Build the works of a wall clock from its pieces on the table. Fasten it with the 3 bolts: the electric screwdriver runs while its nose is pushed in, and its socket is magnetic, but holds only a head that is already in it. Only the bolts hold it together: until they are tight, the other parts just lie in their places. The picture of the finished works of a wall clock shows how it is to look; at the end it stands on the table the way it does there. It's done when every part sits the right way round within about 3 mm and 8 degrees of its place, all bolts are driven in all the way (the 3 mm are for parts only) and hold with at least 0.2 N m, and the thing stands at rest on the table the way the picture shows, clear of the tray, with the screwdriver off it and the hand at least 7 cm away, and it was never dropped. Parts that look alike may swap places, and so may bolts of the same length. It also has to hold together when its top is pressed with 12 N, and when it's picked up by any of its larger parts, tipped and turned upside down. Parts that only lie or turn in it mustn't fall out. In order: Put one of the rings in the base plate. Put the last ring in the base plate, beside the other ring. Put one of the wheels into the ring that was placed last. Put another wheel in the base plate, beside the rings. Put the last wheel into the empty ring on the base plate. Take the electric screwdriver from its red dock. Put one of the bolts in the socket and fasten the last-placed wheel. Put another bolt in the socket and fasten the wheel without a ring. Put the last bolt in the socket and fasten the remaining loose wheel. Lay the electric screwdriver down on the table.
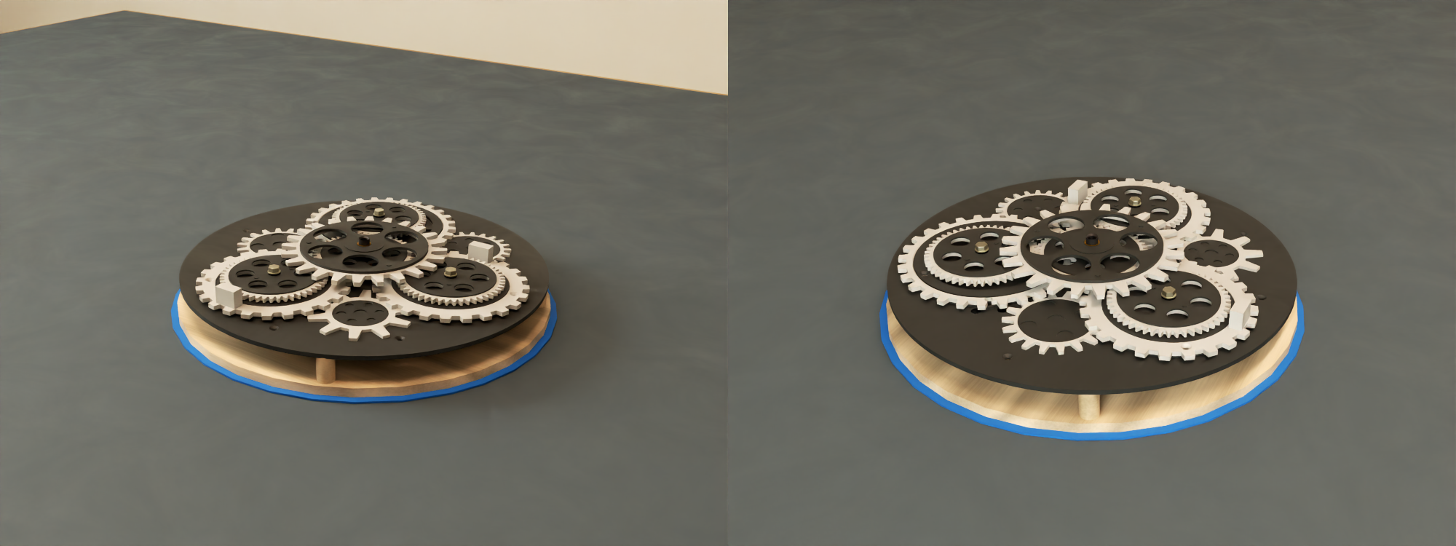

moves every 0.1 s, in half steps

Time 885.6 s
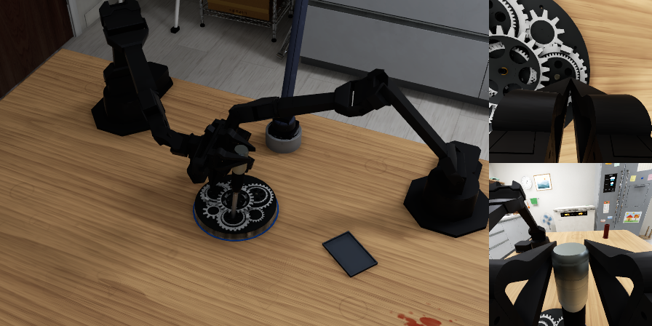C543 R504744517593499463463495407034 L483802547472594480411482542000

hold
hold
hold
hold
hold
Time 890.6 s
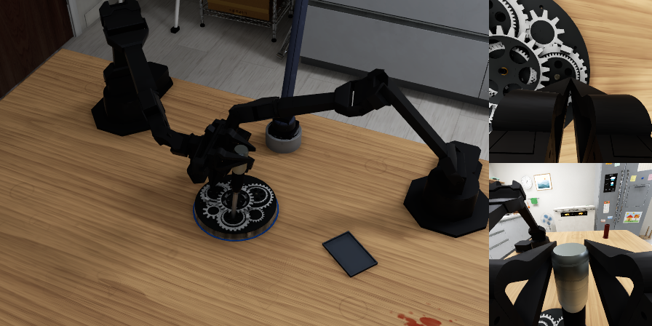C543 R504744517593499463463495407034 L483802547472594480411482542000

R498474504498500497526
R498470504
R495468504
R493466503496502495500
hold
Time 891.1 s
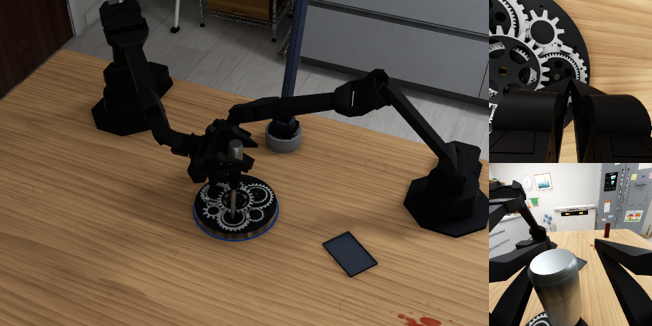C543 R504744517593500464464496407060 L483802547472594480411482542000

hold
R494466505
R491470505495502497500
R489476506494502499500
R484478505497502502500
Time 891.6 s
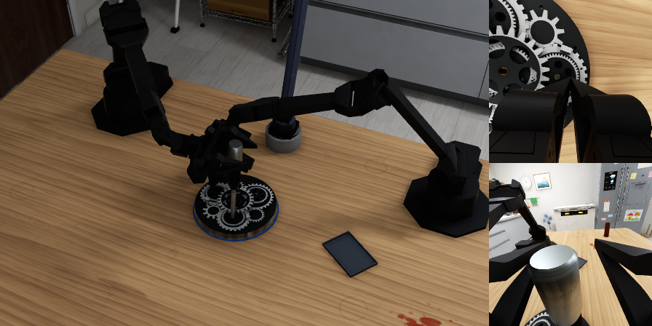C543 R504746517593500463463497407060 L483802547472594480411482542000

R479482509498502507500
R475484510497502510500
R473478514499502511500
R473472514496502511500
R474468513496500511500
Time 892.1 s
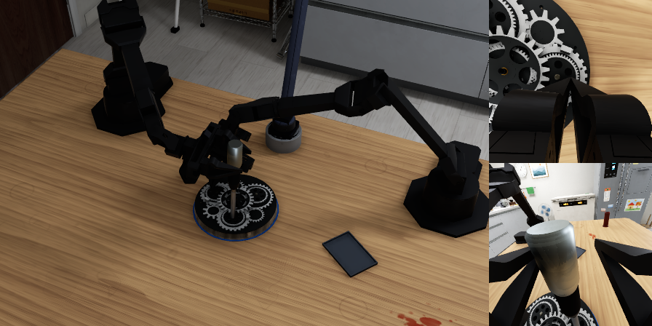C543 R500751518592510463463497407060 L483802547472594480411482542000

R477468513495500509500
R482466512
hold
hold
hold
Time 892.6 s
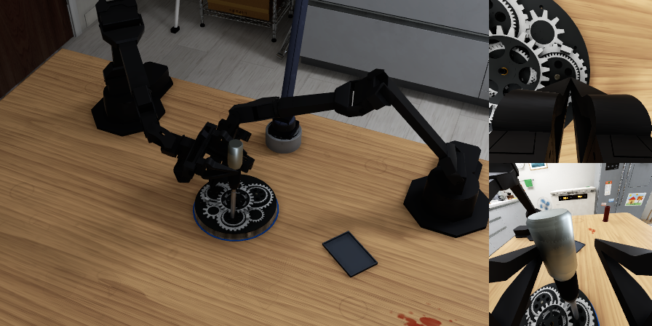C543 R498752519592515464464497407060 L483802547472594480411482542000

hold
hold
hold
hold
hold
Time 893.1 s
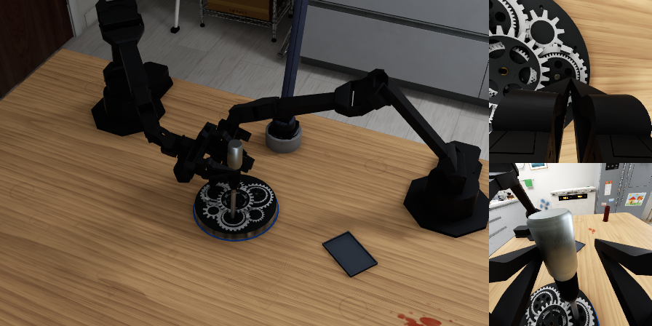C543 R498752519592515464464497407060 L483802547472594480411482542000

hold
hold
hold
hold
hold
